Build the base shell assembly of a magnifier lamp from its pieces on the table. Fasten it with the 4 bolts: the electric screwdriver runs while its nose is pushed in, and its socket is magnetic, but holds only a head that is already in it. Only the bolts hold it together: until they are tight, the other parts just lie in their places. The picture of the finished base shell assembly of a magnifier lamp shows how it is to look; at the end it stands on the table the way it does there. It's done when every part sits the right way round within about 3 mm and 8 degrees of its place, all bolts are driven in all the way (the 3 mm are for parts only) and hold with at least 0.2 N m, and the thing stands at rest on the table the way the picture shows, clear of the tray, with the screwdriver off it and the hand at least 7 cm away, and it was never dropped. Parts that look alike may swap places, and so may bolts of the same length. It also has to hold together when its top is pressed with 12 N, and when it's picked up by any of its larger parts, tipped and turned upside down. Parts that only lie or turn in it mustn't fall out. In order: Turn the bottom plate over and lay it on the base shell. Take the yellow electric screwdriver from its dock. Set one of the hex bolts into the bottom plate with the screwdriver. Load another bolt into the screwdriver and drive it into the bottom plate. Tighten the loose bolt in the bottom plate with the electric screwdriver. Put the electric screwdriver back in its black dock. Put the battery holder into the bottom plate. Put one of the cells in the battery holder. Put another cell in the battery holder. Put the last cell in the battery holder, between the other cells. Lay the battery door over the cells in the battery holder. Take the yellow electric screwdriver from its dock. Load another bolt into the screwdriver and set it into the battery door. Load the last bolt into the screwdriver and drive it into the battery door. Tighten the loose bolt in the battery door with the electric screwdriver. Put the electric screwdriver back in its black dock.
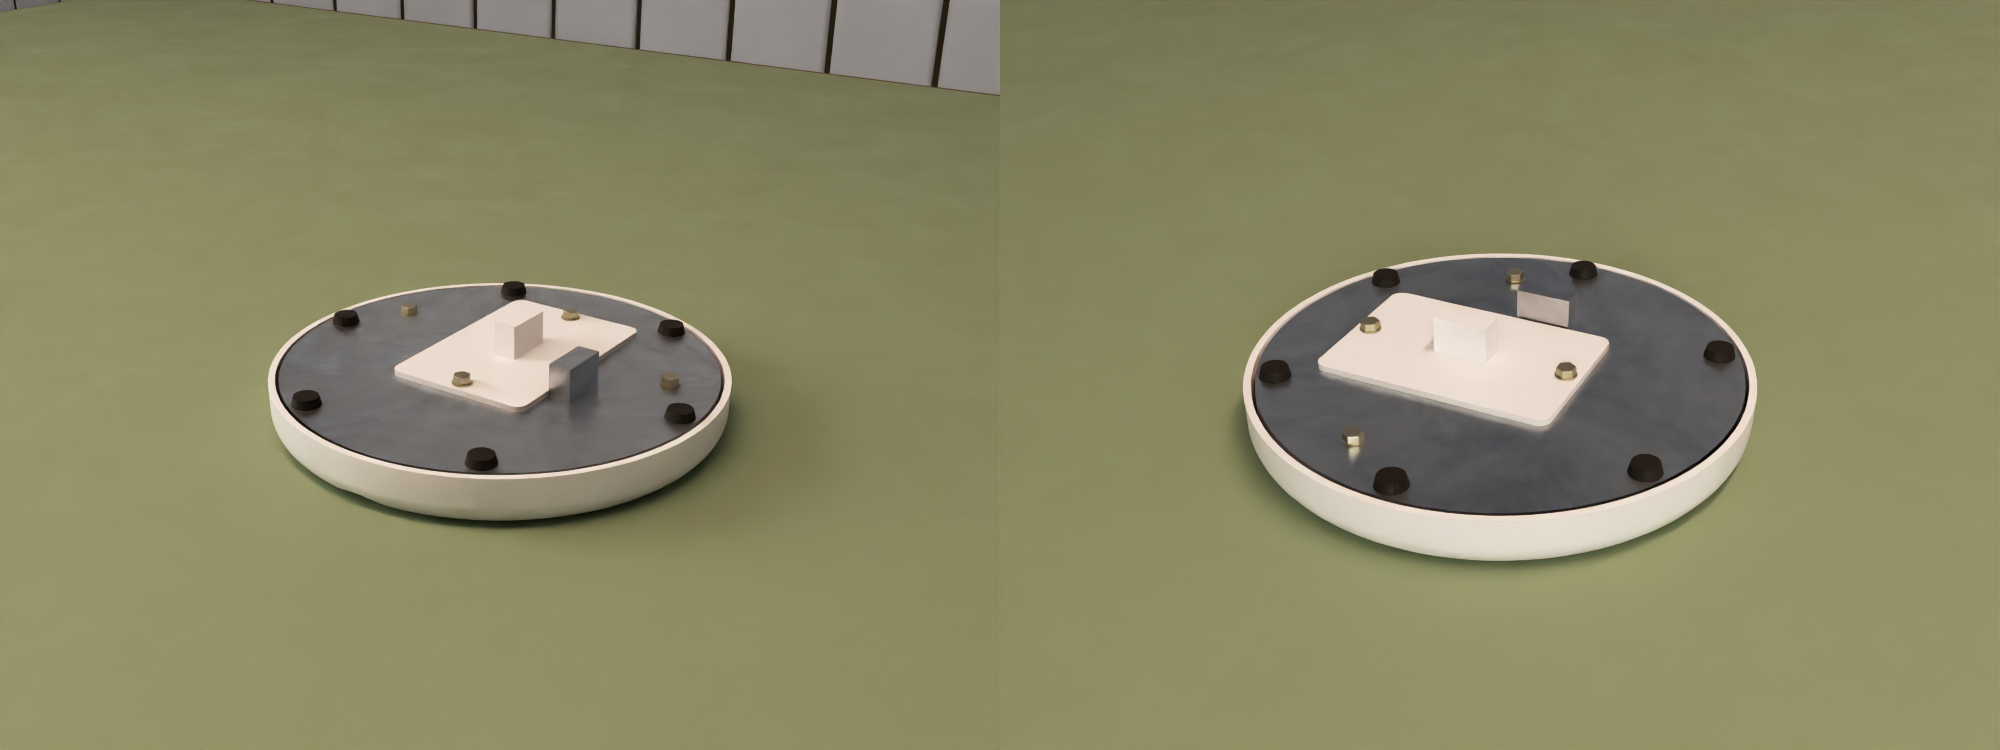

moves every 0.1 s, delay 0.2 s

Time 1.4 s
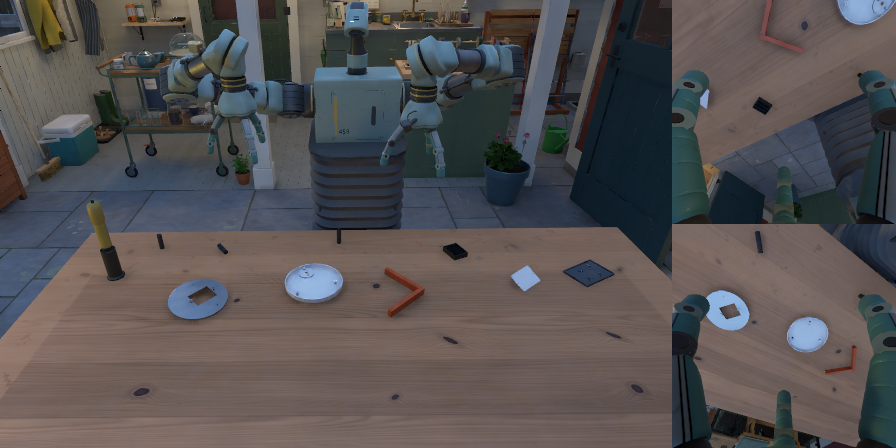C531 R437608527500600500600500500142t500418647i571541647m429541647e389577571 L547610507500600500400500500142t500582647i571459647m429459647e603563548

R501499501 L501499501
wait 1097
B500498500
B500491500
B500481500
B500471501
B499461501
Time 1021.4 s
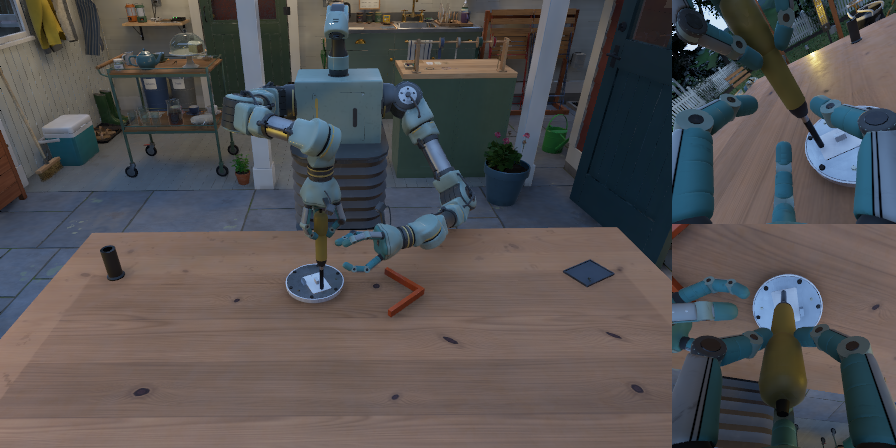C531 R487646487497600505404496526023t500480646i518509645m484509646e438586533 L502662489406500466466499594058t500537647i532482647m468481647e592670571

Rt502530482
Rt502530482i466477472
Rt502530482m529483479
Rt502530482
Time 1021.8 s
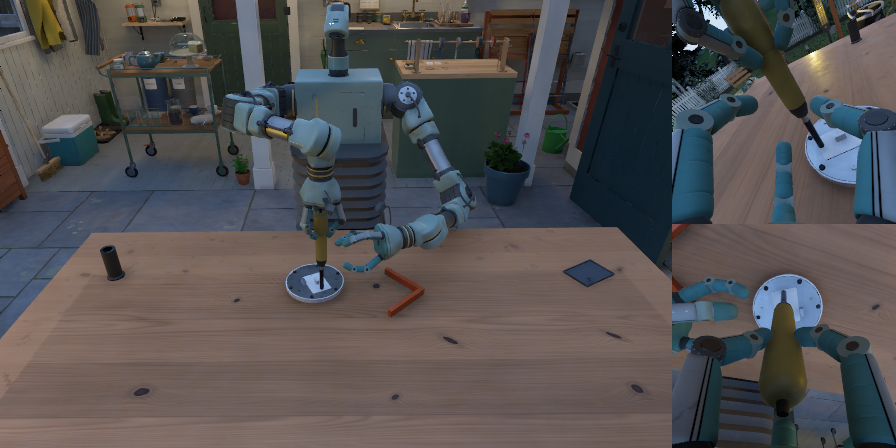C531 R487646487497600505404496526023t500480646i518509645m484509646e438586533 L502662489406500466466499594058t500537647i532482647m468481647e592670571

Rt502530481
Rt502531482i467478473
Rt502530482
Rt502530482
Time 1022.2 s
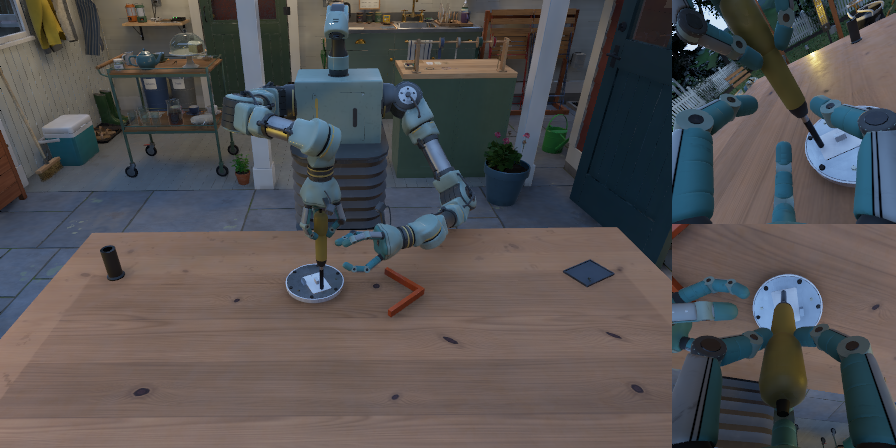C531 R487646487497600505404496526023t500480646i518509645m484509646e438586533 L502662489406500466466499594058t500537647i532482647m468481647e592670571

Rt502531481m528482479
Rt502531481
Rt502530481
Rt502530482
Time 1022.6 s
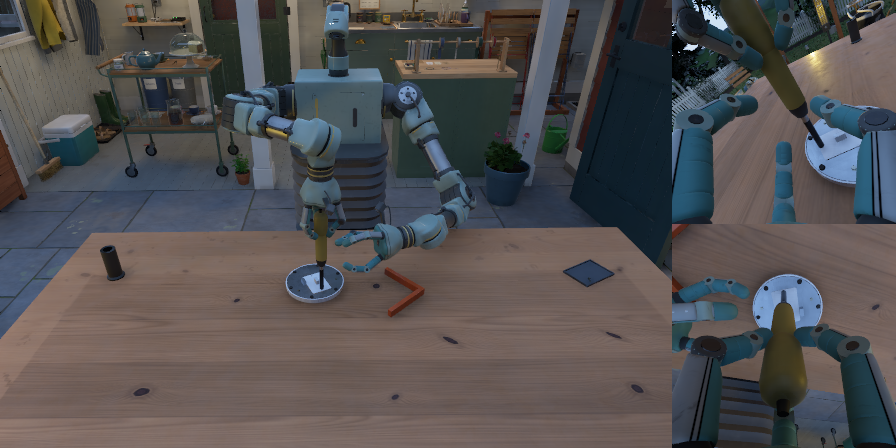C531 R487646487497600505404496526023t500480646i518509645m484509646e438586533 L502662489406500466466499594058t500537647i532482647m468481647e592670571

Rt502530482i466478472
Rt502530482
Rt502530481
Rt502530481
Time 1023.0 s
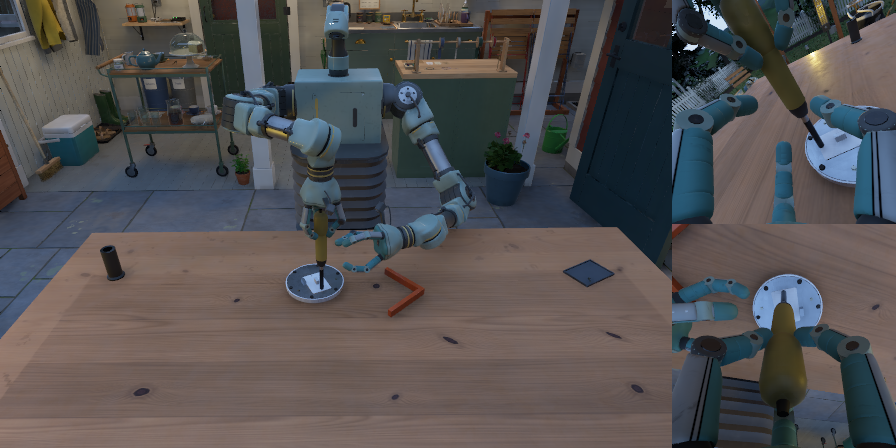C531 R487646487497600505404496526023t500480646i518509645m484509646e438586533 L502662489406500466466499594058t500537647i532482647m468481647e592670571

Rt502530482
Rt502530482
Rt502530482
Rt502530482
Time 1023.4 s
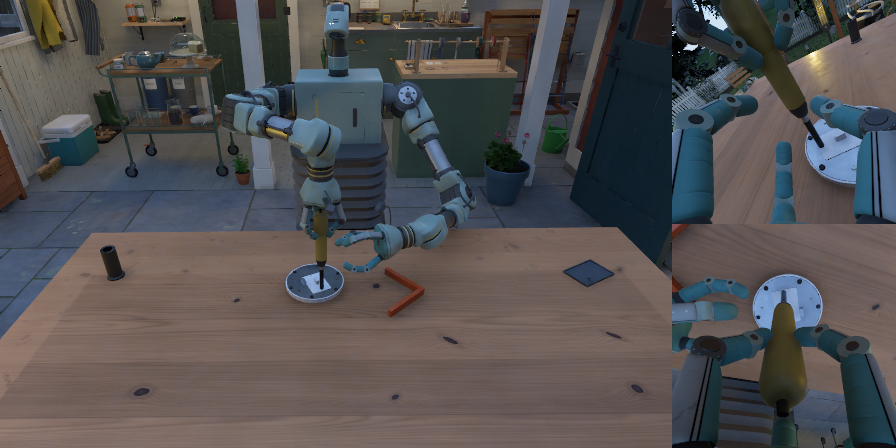C531 R487646487497600505404496526023t500480645i518509645m484509646e438586533 L502662489406500466466499594058t500537647i532482647m468481647e592670571

Rt502530482
Rt502530482
Rt502530482
Rt502530482
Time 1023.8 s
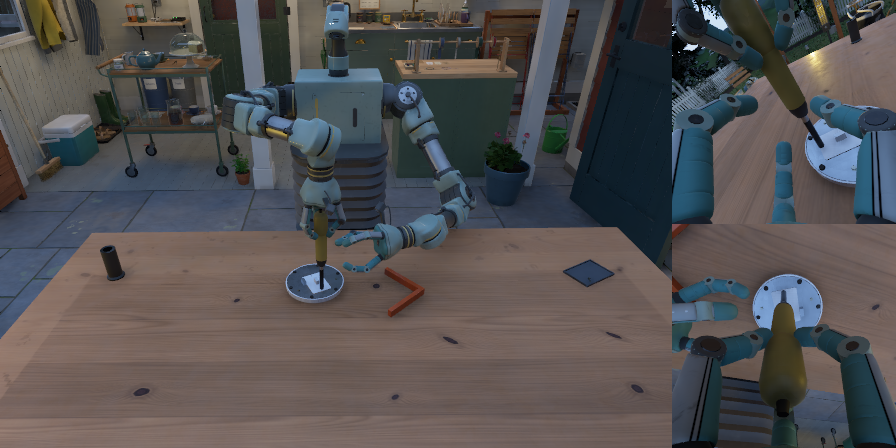C531 R487646487497600505404496526023t500480646i518509645m484509646e438586533 L502662489406500466466499594058t500537647i532482647m468481647e592670571

Rt502530482
Rt502530482
Rt502530482
Rt502530482
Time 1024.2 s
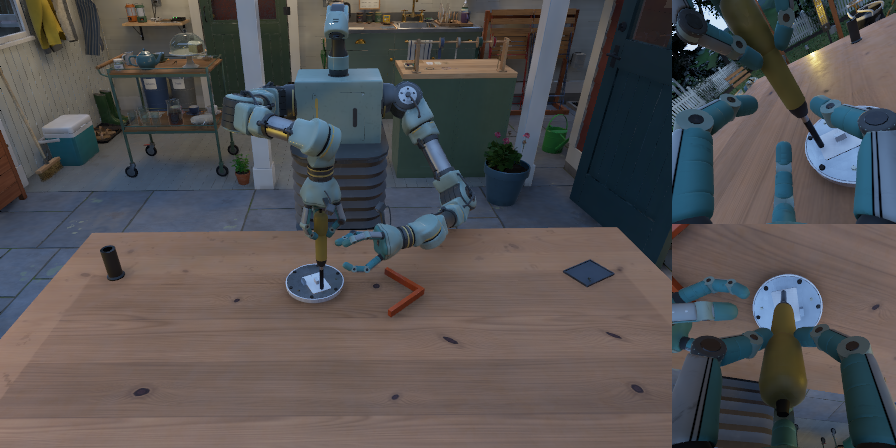C531 R487646487497600505404496526023t500480646i518509645m484509646e438586533 L502662489406500466466499594058t500537647i532482647m468481647e592670571

Rt502530482
Rt502530482
R499498502t502530482
R499499502t502530482
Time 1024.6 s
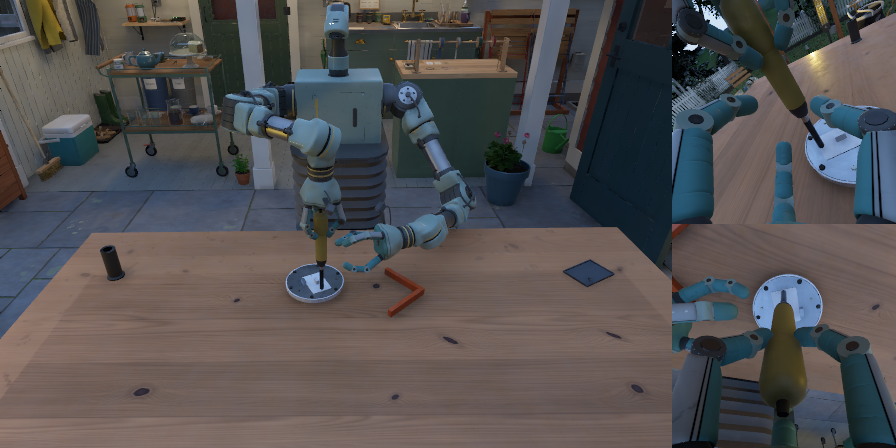C531 R487646487497600505404496526023t500480646i518509645m484509646e438586533 L502662489406500466466499594058t500537647i532482647m468481647e592670571

R499500502t502530482
R499501501t502530482
Rt502530482
R499502501t502530482
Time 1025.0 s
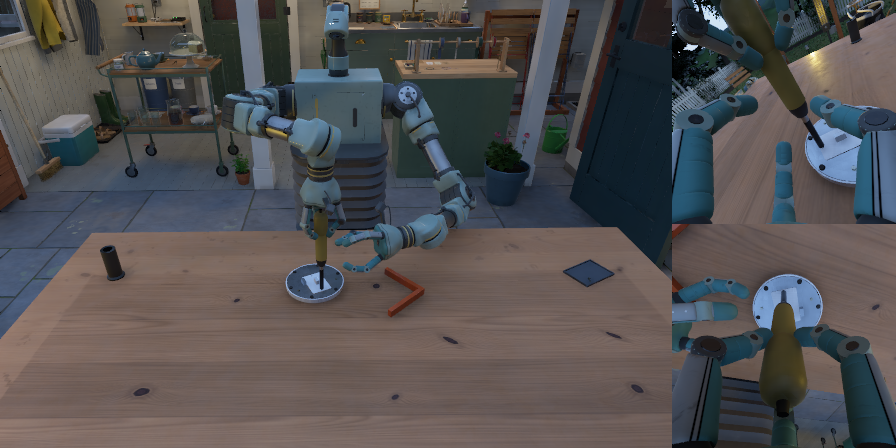C531 R487646487497600505404496526023t500480645i517509645m484509646e438586533 L502662489406500466466499594058t500537647i532482647m468481647e592670571

R499503501t502530481
Rt502530481
Rt502530482
R499502502t502530482
Rt502530482
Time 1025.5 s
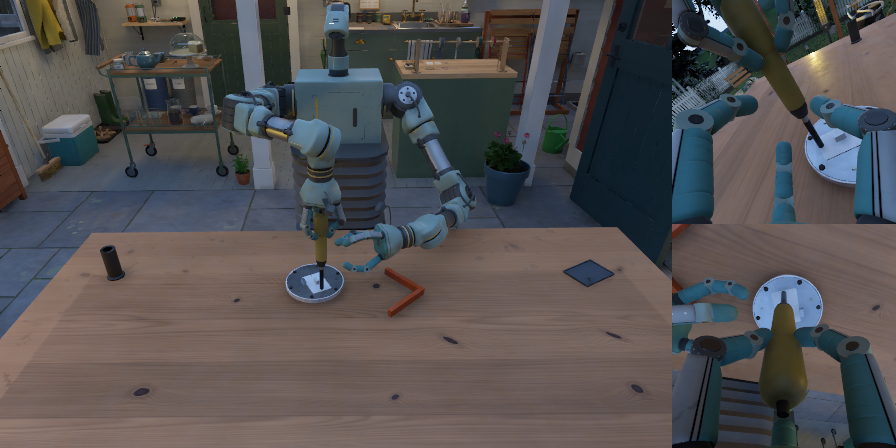C531 R487647487497600505404496526023t500480645i517509645m484509646e438587533 L502662490406500466466499594058t500537647i532482647m468481647e592670570

Rt502530482
Rt502530482
Rt502530482i467477473
Rt502530482
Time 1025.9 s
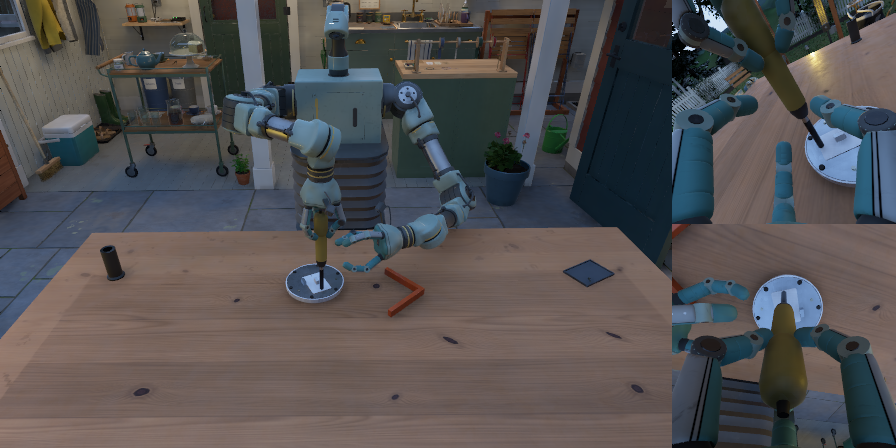C531 R487647487497600505404496526023t500480645i517509645m484509646e438587533 L502662490406500466466499594058t500537647i532482647m468481647e592670570

Rt502530482
Rt502530482i467478473
Rt502530482
Rt502530482
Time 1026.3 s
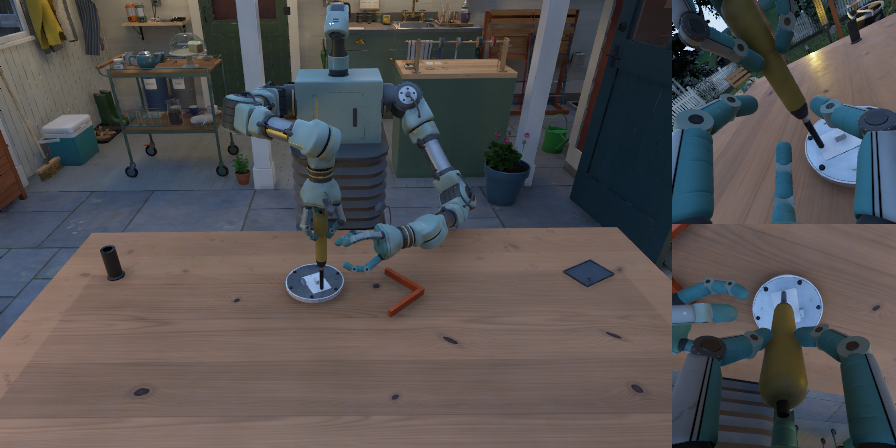C531 R487647487497600505404496526023t500480645i518509645m484509646e438587533 L502662489406500466466499594058t500537647i532482647m468481647e592670570

Rt502530482
Rt502530482
Rt502530482
Rt502530482
Rt502530482
Rt502530482
Rt502530482
Rt502530482
Rt502530482
Rt502530482
Rt502530482
Rt502530482
Rt502530482
Rt502530482
Rt502530482
Rt502530482
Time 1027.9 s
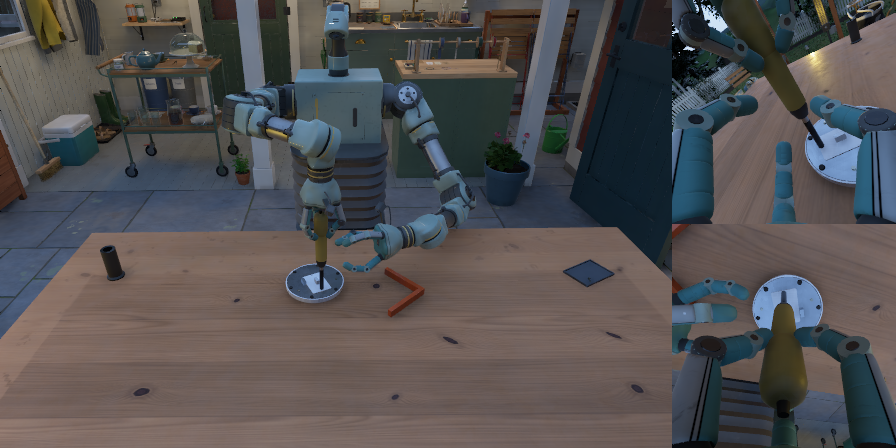C531 R487647487497600505404496526023t500480645i518509645m484509646e438587533 L502662490406500466466499594058t500537647i532482647m468481647e592670570

Rt502530482
Rt502530482
Rt502530482
Rt503530482
Rt503530482
Rt503530482
Rt503530482
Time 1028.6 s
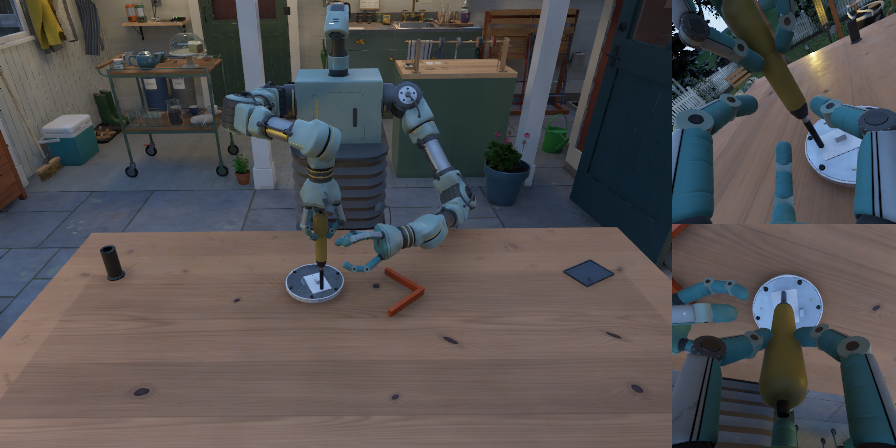C531 R487647487497600505404496526023t500480645i518509645m484509646e438587533 L502662490406500466466499594058t500537647i532482647m468481647e592670570

Rt503530482
Rt503530482
Rt503530482
Rt503530482
Rt503530482
Rt503530482
Rt503530482
Rt503530482
Rt503530482
Rt503530482
Rt503530482
Rt503530482
Rt503530482
Rt503530482
Rt503530482
Rt503530482
Rt503530482
Rt503530482
Rt503530482
Rt503530482
Rt503530482
Rt503530482 L501499502500500499500
R499499502t503530482i466478472 L505499503501500495500
R499497502t503530482 L509500505504500488500
R499493502t503530482 L511501506508501477500
R499490502t503530482 L511503506512501468500t500498499i497502499m502502499
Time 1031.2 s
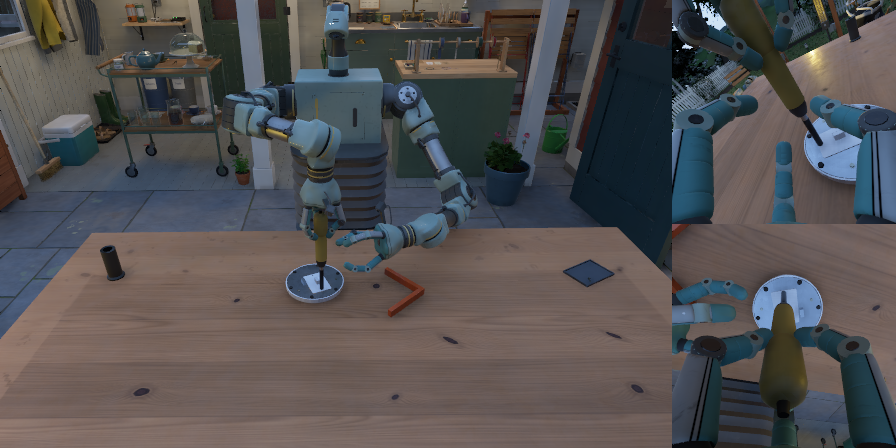C531 R487647487497600505404496526023t500480645i517509645m484509646e438587533 L503662490406503466466499594058t500537647i532482647m468481647e593669571

R500489502t503530482 L512503506514500461500t500493499i491505498m508505498
R500488502t503530482 L514502506515500458500t500486496i483510494m517510494
R499493502t503530482 L517500507515499456500t500477492i473516487m528516487e501428459
Rt503530482 L520499507516499456500t500478491i474515486m526515486
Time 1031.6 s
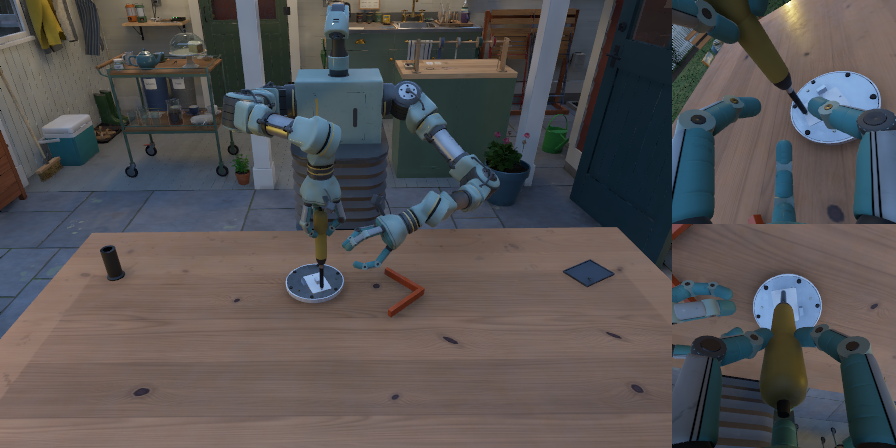C531 R487645487497600505404496526023t500480645i517509645m484509646e438586533 L507665492413540470467499594047t500532646i527484646m473484645e604652563

Rt503530482 L520499507516499456500t500477489i475514484m525514484
Rt503530482 L519498507515500459500t500488496i488507495m512507495
Rt503530482 L515498506512500467500t500488496i484507492m516507492
Rt503530482 L510498505508500476500t500487494i482508490m517508490
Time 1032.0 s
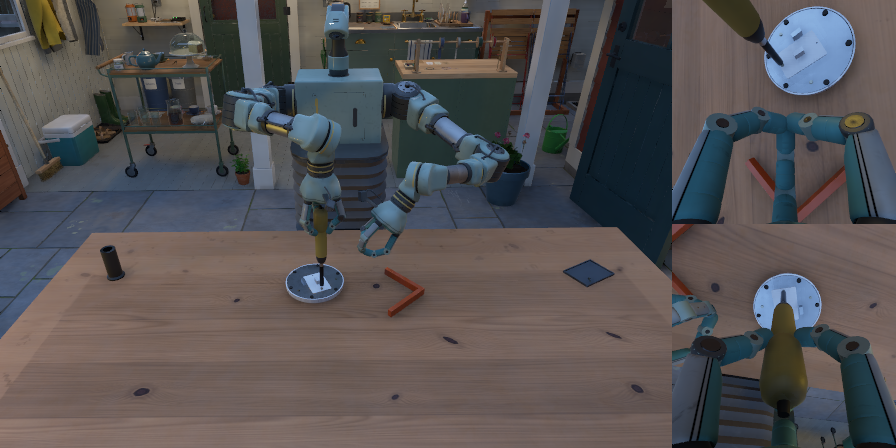C531 R487644487497600505404496526023t500480645i517509645m484509646e438585534 L514666494444580480466499594000t500509638i505499636m495499635e604629550

Rt502530482 L505499504t500511506i513491509m487491509
Rt502530482 L502499503502500494500
Rt502530482 Li512491507
Rt502530482
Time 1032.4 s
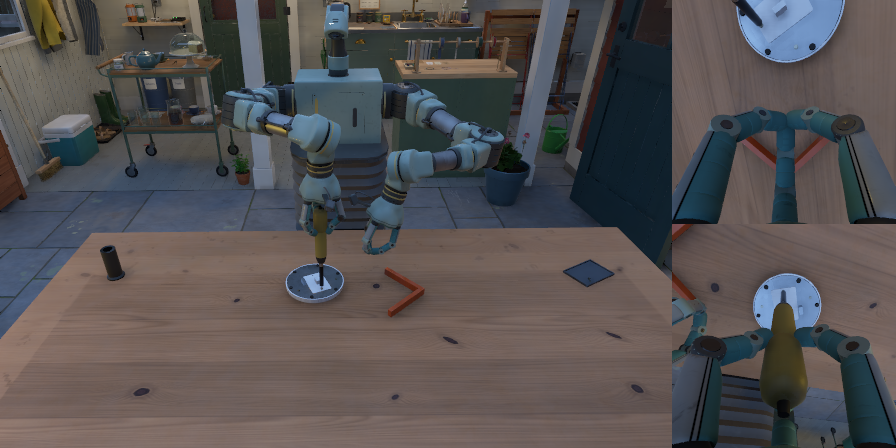C531 R487644487497600505404496526023t500480645i517509645m484509646e438585533 L519667495467594488465500594005t500513643i508497642m491496641e596615542

Rt502530482
Rt502530482 L499498501t500501500
Rt502530482
Rt502530482
Rt502530482
Rt502530482
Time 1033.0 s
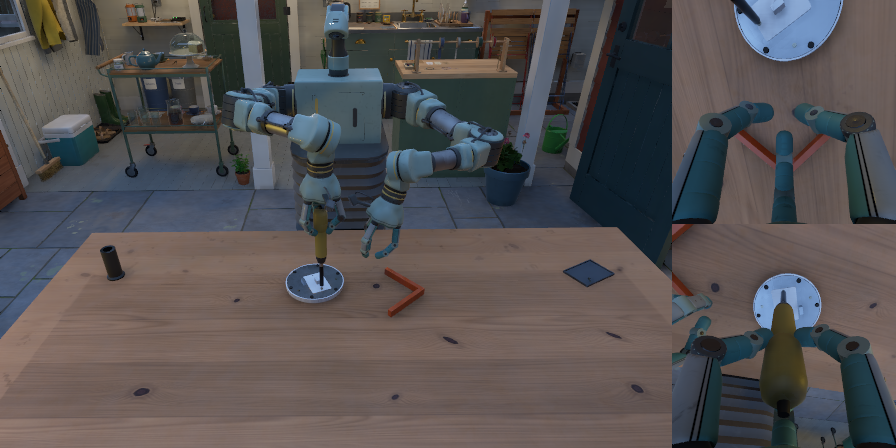C531 R487644487497600505404496526023t500480645i517509645m484509646e438585534 L519667495468594488465500594025t500521646i518490647m482490646e596614542

Rt502530482
Rt502530482
Rt502530482
Rt502530482
Rt502530482i467477472
Rt502530482
Rt502530482
Rt502530482
Rt502530482
Rt502530482
Rt502530482
Rt502530482
Rt502530482
Rt502530482
Rt502530482
Rt502530482
Rt502530482
Rt502530482
Rt502530482
Rt502530482
Rt502530482
Rt502530482
Rt502530482
Rt502530482
Rt502530482
Rt502530482
Rt502530482
Rt502530482
R500496502t502530482
R499492502t502530482
R499486502t502530482
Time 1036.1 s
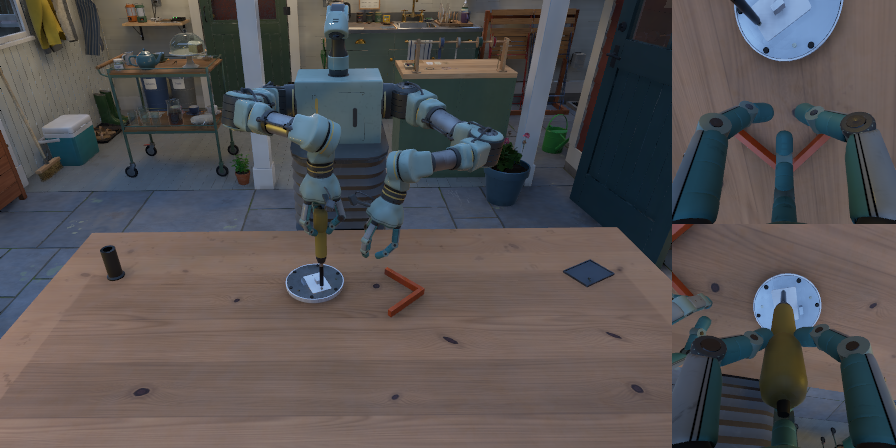C531 R487644487497600505404496526023t500480645i518509645m484509646e438585534 L519667495468594488465500594025t500521646i518490647m482490646e596614542

R499478502t502530482
R500473502t502530482
R500474502t502530482
R499479502t502530482
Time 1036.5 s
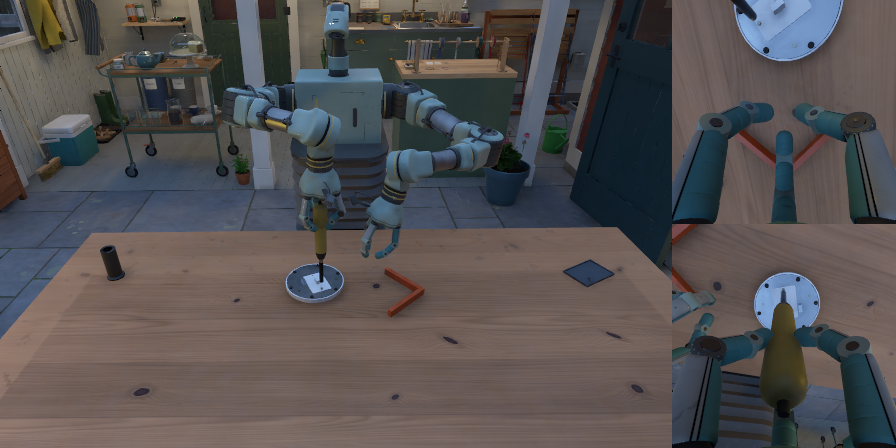C531 R487641487497600505404496526023t500480645i518509645m484509646e439583534 L519667495468594488465500594025t500521646i518490647m482490646e596614542

R498487502t502530482
Rt502530482
Rt502530482
Rt502530482
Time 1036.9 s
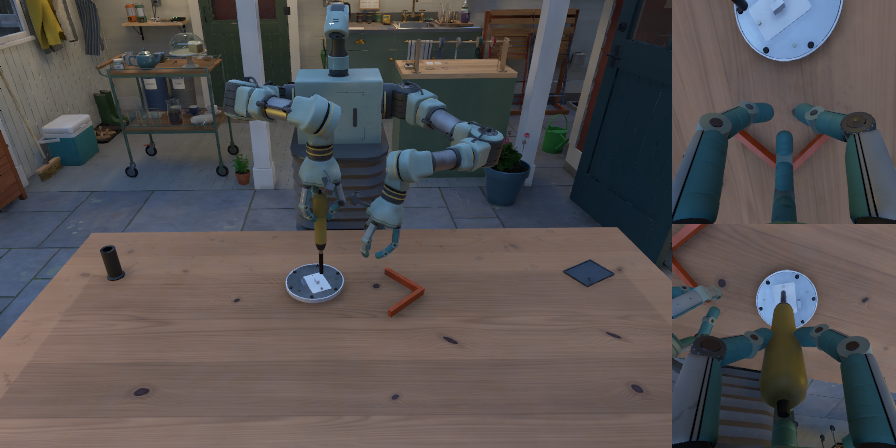C531 R487634487497600505404496526023t500480645i518509645m484509646e440578535 L519667495468594488465500594025t500521646i518490647m482490646e596614542

Rt502530482
Rt502530482
Rt502530482
Rt502530482 B500503500
Rt502530482 B500513500
Rt502530482 B500528501
Rt502530482 B500543501
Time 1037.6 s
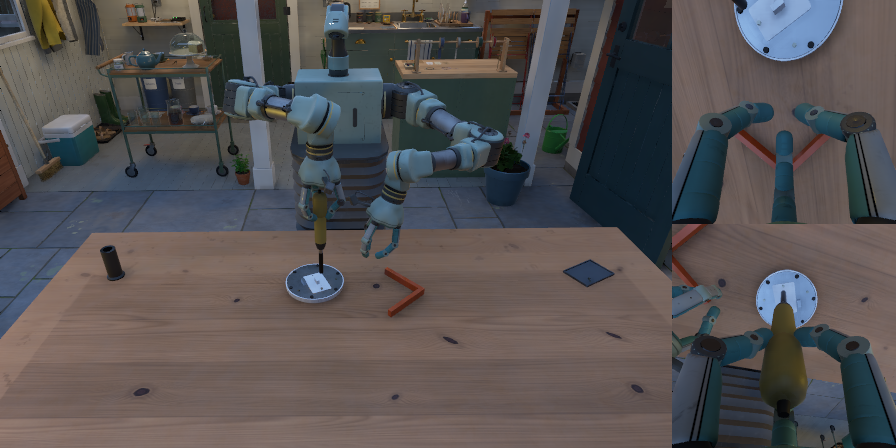C531 R487634487497600505404496526023t500480645i518509645m484509646e440578535 L519667495468594488465500594025t500521646i518490647m482490646e596614542

Rt502530482 B501553501
Rt502530482 B501557501
R501498501t502530483m528483480 B501555501
Rt502530483 B500548501
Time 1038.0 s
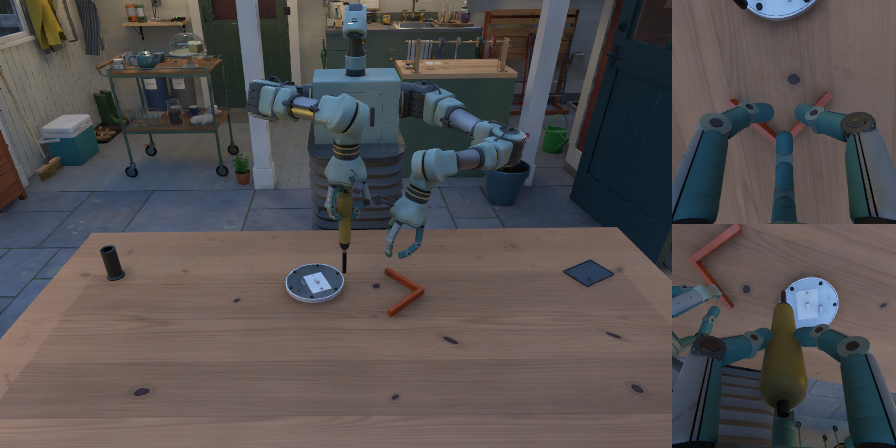C531 R505633487497600505403496526023t500480645i518509645m484509646e456578535 L537667495468594488465500594025t500521646i518490647m482490646e612614542

Rt502530482 B500536501
Rt502530482i466478472 B500520501
Rt502530482
Rt502530482
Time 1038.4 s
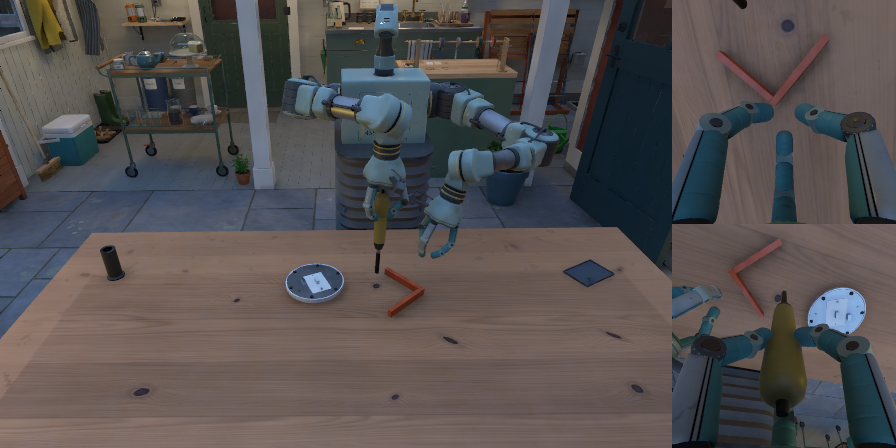C531 R524634486497600505403495525023t500480646i518509645m484509646e474578535 L556667495467594488465500594025t500521646i518490647m482490646e630614542

Rt502531482
Rt502531482
Rt502531482
Rt503530482
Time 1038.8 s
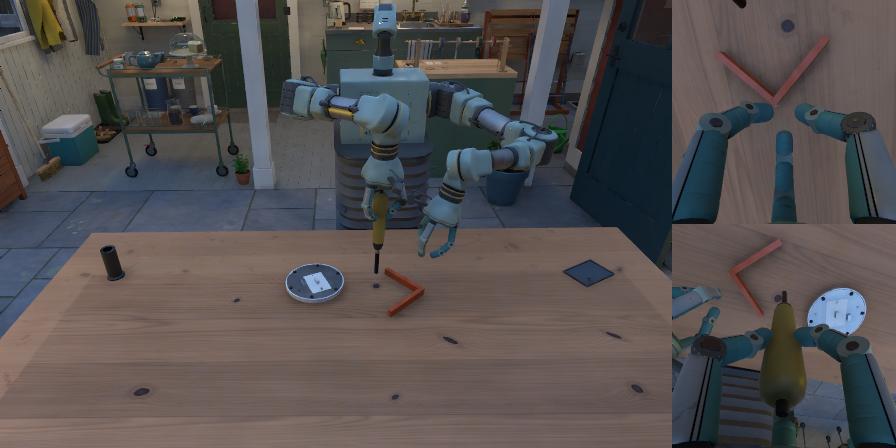C531 R522634486498600505403496526023t500480646i518509645m484509646e476578535 L554667495468594488465500594025t500521646i518490647m482490646e632614542

Rt503530482
Rt503530482
Rt503530482
Rt503530482
